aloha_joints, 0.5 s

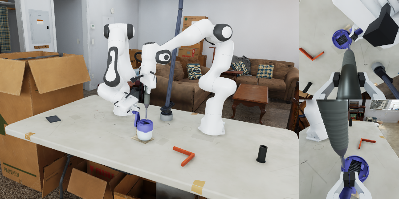R joints -27 4 51 152 95 62 -153, 390 -55 191, -11 93 -34, 99 11 0, 1. L joints 19 -13 30 135 8 56 -2, 366 -3 310, 1 -1 -100, -71 -70 0, 33. Camera 1617 576 662, -87 -39 -28, -42 91 4
[0.326, -0.231, 0.527, 2.356, 0.137, 0.977, -0.029, 0.41, -0.478, 0.073, 0.888, 2.649, 1.656, 1.078, -2.676, 0.02]

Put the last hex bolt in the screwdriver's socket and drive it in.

[0.326, -0.226, 0.528, 2.360, 0.136, 0.969, -0.028, 0.25, -0.478, 0.072, 0.888, 2.649, 1.656, 1.078, -2.675, 0.07]
